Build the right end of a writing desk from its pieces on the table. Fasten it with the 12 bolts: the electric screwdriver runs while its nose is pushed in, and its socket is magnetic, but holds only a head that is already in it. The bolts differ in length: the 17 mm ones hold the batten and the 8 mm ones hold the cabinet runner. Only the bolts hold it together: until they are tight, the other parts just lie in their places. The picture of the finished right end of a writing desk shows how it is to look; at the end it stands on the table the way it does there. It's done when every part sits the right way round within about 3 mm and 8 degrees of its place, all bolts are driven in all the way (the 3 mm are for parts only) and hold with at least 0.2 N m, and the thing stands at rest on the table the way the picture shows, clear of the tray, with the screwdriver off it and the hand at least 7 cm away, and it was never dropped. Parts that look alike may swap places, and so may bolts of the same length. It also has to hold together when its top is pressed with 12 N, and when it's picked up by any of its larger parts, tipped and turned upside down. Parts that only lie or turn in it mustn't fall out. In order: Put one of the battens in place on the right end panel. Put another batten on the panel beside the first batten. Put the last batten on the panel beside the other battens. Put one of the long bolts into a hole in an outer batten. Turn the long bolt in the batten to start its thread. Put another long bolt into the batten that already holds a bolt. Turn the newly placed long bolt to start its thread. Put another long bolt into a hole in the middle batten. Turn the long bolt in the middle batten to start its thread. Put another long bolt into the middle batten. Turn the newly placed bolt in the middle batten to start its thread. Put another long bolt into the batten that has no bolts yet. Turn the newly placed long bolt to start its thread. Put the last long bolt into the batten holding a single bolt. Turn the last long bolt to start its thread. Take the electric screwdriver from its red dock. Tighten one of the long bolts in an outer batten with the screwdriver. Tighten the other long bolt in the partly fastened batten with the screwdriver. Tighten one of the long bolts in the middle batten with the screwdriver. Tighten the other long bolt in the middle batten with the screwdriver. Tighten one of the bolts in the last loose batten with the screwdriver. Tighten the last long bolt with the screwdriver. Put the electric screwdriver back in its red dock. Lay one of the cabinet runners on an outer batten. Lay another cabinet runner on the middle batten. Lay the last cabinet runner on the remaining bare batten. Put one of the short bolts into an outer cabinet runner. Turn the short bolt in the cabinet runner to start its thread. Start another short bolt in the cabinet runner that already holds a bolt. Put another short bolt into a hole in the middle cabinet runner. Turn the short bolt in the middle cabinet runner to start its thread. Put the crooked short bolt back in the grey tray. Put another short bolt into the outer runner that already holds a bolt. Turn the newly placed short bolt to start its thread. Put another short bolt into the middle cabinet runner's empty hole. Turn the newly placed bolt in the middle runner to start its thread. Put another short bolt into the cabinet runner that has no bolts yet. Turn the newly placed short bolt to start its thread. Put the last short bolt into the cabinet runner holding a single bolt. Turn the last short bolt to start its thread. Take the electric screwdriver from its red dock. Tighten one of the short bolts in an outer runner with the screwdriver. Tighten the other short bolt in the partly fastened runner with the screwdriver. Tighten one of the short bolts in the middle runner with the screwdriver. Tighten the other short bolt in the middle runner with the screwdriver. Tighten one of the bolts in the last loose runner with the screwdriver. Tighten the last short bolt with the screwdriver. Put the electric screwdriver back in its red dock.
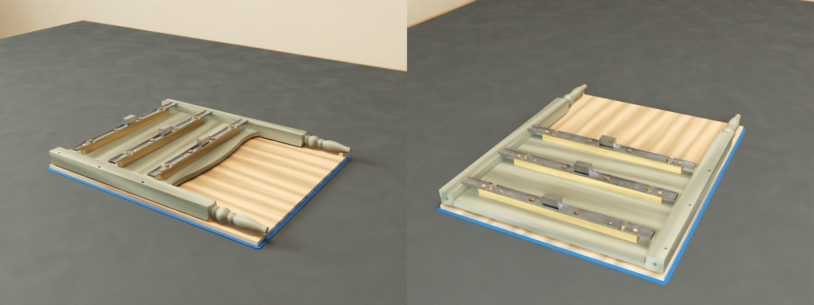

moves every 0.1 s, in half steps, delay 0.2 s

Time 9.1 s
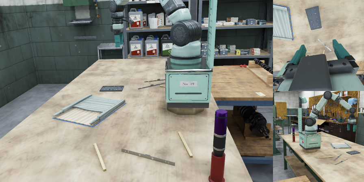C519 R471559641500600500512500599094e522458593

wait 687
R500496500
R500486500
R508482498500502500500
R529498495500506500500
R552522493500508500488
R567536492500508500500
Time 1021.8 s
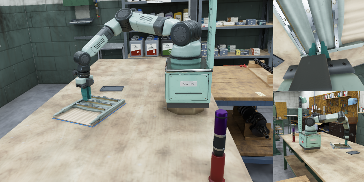C519 R425622576500600500447500415016e485519609

R500500500500500500497
hold
R500500500500500500497
hold
hold
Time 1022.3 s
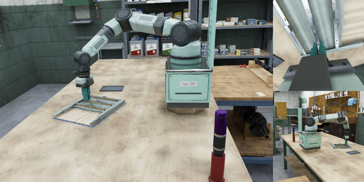C519 R425622576500600500447500415005e485519609

hold
hold
R500500500500500500507
hold
hold
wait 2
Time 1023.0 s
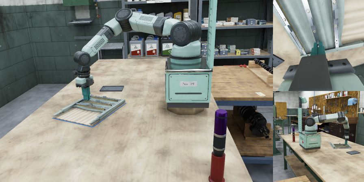C519 R425622576500600500447500415005e485519609

hold
hold
hold
hold
hold
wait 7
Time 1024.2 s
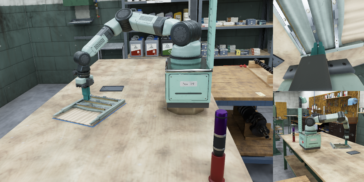C519 R425622576500600500447500415005e485519609

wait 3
R500502500
R499504498
hold
R500504500500508500500
R500504500500524500500
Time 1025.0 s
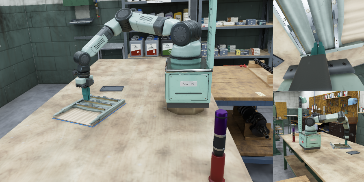C519 R425622576500600500447500415005e485519609

R500502500500548500500
R500502500500570500500
R500504500500586500500
R500504500500592500500
R500502500500592500500
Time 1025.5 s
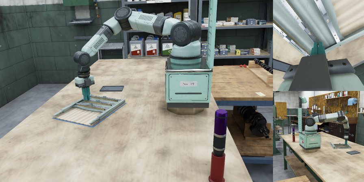C519 R425622576500600500413500451005e484516606

R500502500500594500500
R500502500502594499500
R500504500502592499500
R500502500500592500500
R500502500500594500500
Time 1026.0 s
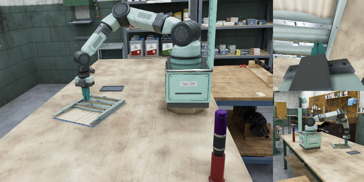C519 R425622576501600500410500543005e482510600

R500502500500594500500
R500502500500594500500
R500502500500594500500
R500502500500594500500
R498504501500592500500
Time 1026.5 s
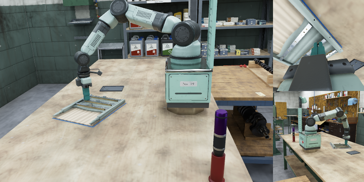C519 R425622576500600500468500595005e480505593

R498502501500594500500
R498502501500594500500
R498502501501594502500
R498502501501594502500
R500502500500596500500
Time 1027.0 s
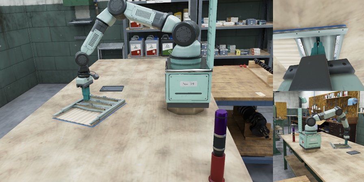C519 R425622576500600500551500586005e478502584

R500502500500594500500
R498502501500594500500
R500502500502594499500
R500502500502592499500
R500502500500594500500
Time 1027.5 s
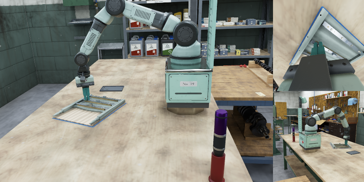C519 R425622576500600500599500514005e476500575

R500502500500594500500
R500502500501596502500
R500502500501594502500
R500502500500594500500
R500502500500592500500
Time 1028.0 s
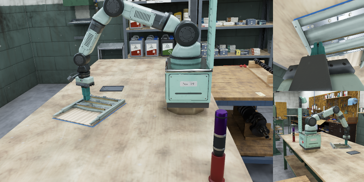C519 R425622576500600500574500433005e475499565

R500502500500592500500
R500502500500584500500
R500502500502562499500
R500502500502542499500
R500502500500520500500
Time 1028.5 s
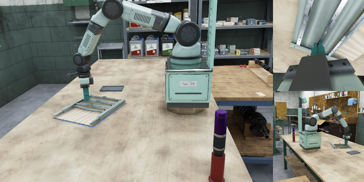C519 R425622576500600500506500400005e474501557

hold
hold
hold
Re495528429
hold
